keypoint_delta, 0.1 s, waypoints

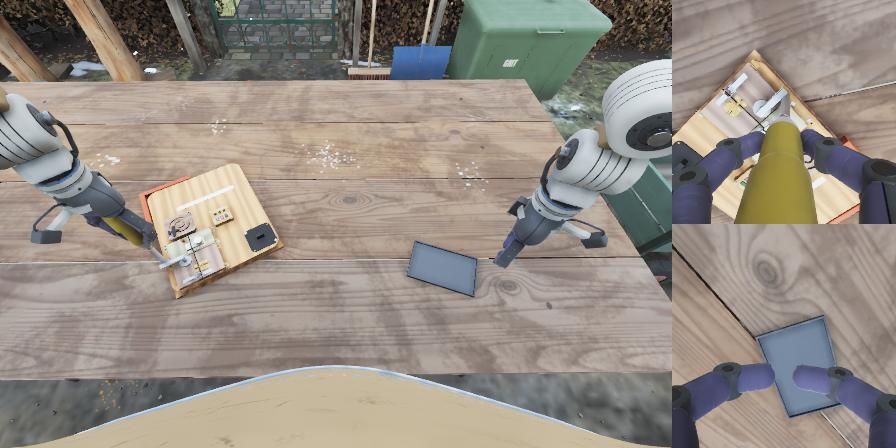R 319 484 248, 0 100 -1, -64 0 -77, 11, tips 0 -14 130, 0 13 131. L -369 450 264, 2 100 0, -98 1 18, 22, tips 0 18 145, 0 -20 146. Base. Head 0 57. Camera 601, 0 84 54, 100 0 0

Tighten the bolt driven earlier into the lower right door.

R501500499497501498502501505i500500500 L500498500514499498484499503t500469483i500544472 B500500500 E497500
